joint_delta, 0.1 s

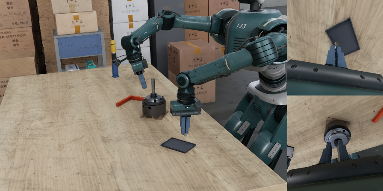R joints 101 14 -112 62 -59 87 53, 523 -85 153, -25 3 -97, -18 -98 1, 19. L joints 101 50 -123 106 -92 63 142, 449 247 54, 6 -1 -100, 100 -5 6, 4. Torso joints 342. Base. Camera 886 1498 660, -21 -92 -32, -97 24 -6

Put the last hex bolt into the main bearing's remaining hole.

R528482516474551559586501 L530509515563456492440496 B500500500
